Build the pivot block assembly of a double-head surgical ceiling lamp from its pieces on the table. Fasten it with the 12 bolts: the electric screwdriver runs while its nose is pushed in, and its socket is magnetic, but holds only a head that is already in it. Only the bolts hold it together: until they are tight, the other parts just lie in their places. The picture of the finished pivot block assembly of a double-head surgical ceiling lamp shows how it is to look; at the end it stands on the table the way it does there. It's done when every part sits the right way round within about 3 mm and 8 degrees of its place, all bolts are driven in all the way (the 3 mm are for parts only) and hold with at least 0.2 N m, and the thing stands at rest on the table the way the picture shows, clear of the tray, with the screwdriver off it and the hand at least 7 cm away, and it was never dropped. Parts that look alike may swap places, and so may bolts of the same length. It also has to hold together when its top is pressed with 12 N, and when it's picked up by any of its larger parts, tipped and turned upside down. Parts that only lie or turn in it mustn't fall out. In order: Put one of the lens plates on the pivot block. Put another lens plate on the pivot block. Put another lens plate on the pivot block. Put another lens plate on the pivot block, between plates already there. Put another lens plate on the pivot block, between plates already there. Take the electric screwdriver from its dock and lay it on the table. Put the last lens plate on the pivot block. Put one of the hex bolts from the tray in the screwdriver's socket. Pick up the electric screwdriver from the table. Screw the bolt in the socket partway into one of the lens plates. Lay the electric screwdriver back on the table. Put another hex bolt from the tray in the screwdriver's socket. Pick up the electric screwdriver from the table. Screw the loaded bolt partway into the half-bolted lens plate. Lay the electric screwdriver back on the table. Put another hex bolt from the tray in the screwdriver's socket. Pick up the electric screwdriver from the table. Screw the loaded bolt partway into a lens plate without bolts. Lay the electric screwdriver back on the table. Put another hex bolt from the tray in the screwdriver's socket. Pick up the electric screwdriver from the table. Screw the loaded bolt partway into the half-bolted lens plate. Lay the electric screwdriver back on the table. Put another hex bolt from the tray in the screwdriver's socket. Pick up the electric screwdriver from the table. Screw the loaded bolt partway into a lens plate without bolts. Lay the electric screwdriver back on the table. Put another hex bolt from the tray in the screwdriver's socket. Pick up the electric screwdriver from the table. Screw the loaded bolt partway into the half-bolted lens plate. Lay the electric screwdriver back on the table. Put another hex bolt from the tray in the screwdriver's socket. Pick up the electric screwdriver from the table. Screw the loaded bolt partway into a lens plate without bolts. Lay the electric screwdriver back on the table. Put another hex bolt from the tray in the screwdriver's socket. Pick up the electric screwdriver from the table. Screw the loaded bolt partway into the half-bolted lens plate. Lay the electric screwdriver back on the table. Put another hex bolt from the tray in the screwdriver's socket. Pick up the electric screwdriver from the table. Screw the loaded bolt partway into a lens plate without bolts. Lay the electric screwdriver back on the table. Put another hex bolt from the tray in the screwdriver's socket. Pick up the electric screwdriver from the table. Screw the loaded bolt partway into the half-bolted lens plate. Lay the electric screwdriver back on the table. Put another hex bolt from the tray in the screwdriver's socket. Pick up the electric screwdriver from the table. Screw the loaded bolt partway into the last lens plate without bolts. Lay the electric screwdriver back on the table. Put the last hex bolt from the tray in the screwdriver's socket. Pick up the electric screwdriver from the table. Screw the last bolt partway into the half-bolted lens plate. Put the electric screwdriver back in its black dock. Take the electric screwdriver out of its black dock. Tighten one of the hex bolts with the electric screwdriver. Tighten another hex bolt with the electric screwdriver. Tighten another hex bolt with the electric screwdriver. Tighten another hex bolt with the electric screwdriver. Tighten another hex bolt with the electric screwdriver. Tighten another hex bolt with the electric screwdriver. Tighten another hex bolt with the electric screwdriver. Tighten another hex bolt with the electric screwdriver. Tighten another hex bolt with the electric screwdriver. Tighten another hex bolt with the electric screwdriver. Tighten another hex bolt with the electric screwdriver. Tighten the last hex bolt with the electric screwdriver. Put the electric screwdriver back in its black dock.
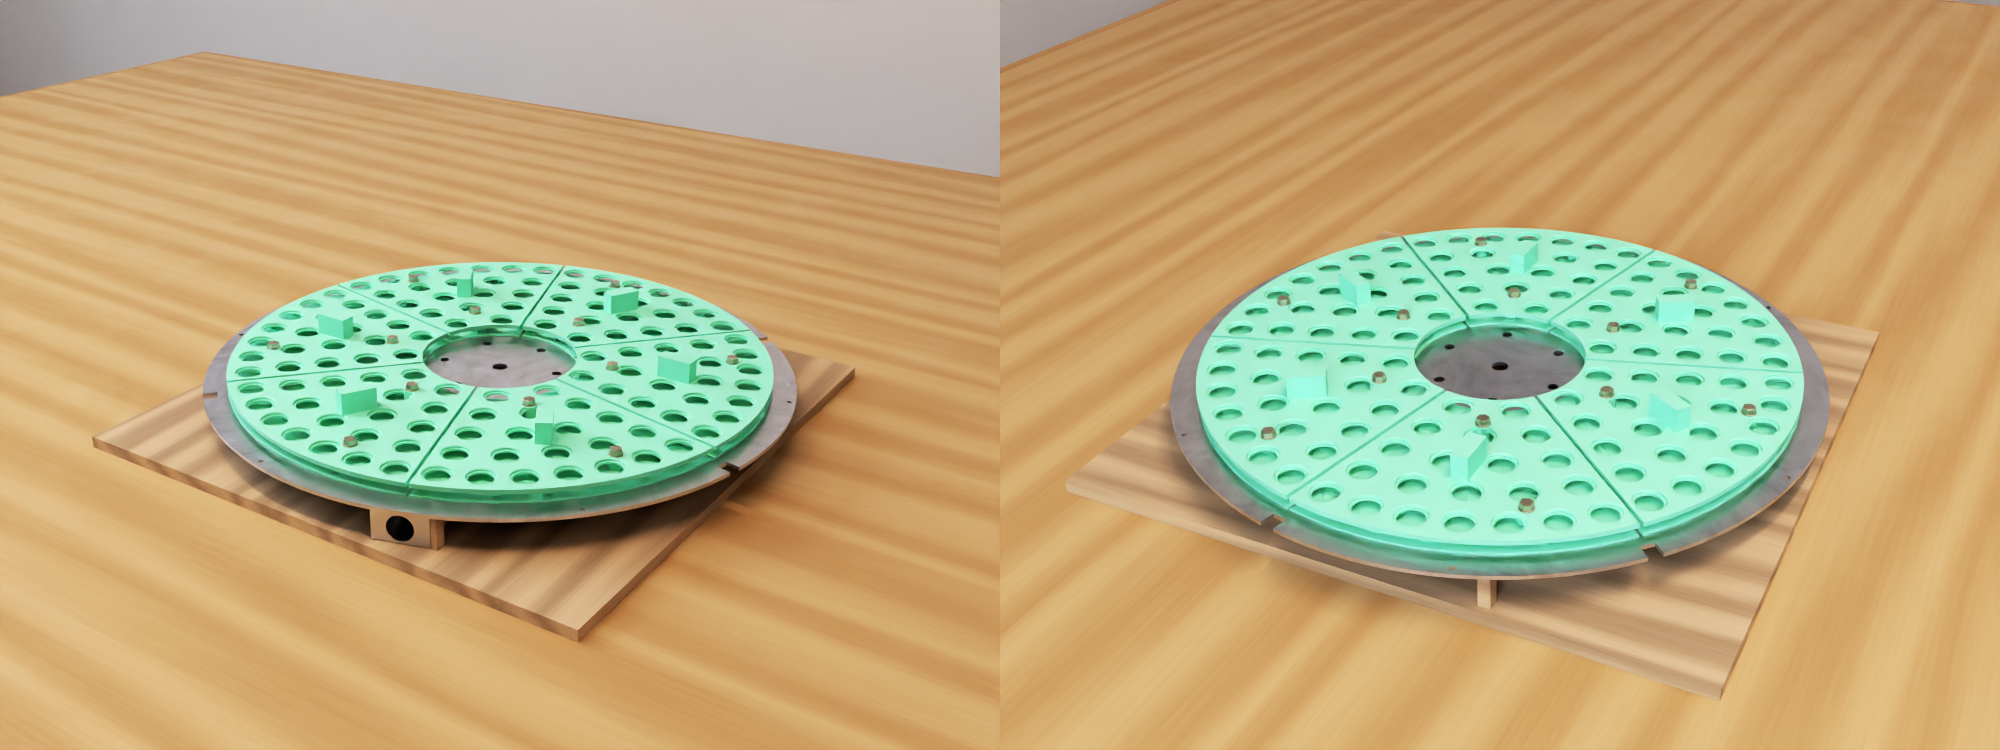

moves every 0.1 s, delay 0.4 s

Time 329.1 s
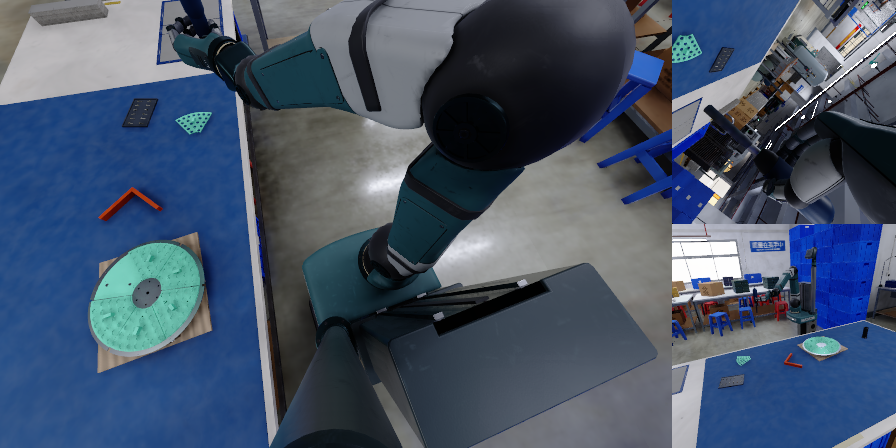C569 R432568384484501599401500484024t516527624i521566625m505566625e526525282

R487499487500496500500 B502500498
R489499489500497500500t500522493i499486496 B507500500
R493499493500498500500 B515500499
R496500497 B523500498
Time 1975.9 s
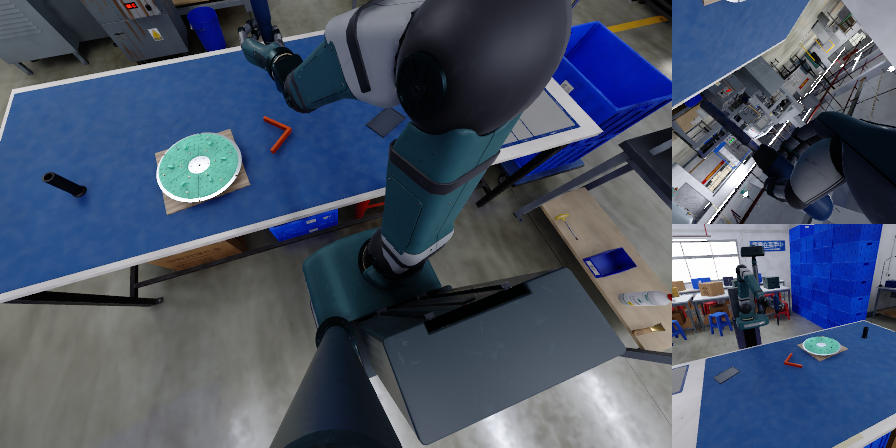C569 R459580404507497600400501507023t516529623i521567625m505568624e523525290

R487499491500497501500 B495500561
R488500492500497500500 B494500566
R489499492500497500500 B494500571
R490499492500497500500 B493500574
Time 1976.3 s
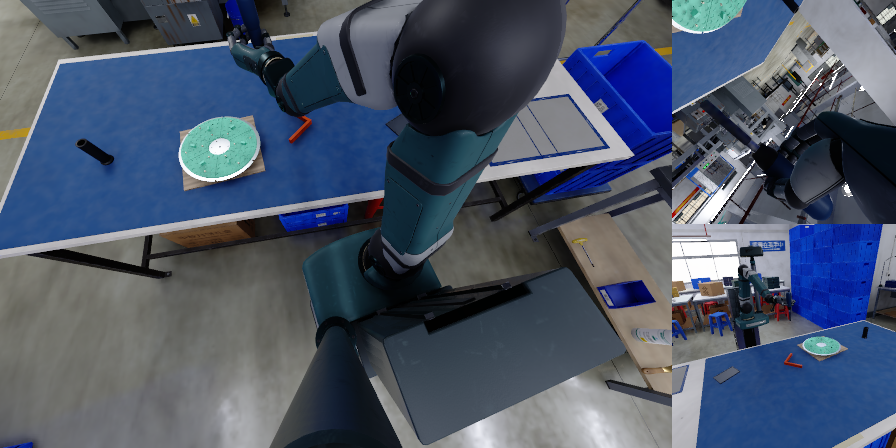C569 R453581401502497600400501502023t516529623i521567625m505568624e523526290

R491499493500497500500 B493500578
R491499493 B493499581
R493499494500498500500 B493499584
R494499495500498500500 B493499585
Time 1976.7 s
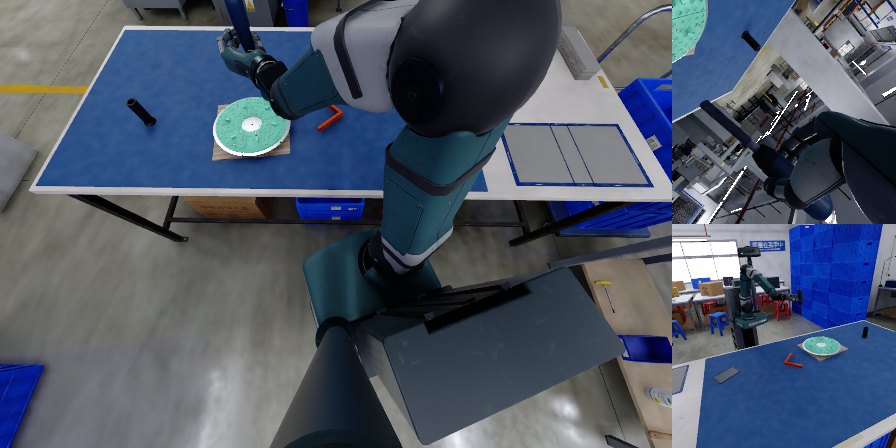C569 R448581398498496600400500498023t516529623i521567625m505568624e522526290

R495499496 B492499587
R496499497 B492499587
R497499497500499500500m500493498 B492499589
B493499588
